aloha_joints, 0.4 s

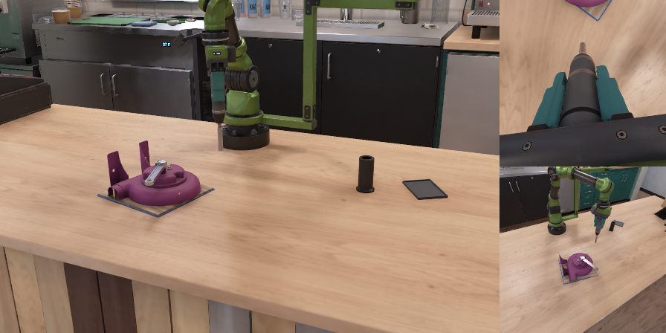R joints 6 22 34 78 -43 101 -125, 415 141 270, 0 1 -100, -85 -52 0, 33. Camera 1647 826 614, -84 -41 -36, -43 90 -2
[0.108, 0.382, 0.601, 1.363, -0.751, 1.760, -2.183, 0.35]

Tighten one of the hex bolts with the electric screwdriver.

[0.273, 0.371, 0.508, 1.385, -0.699, 1.714, -2.198, 0.00]
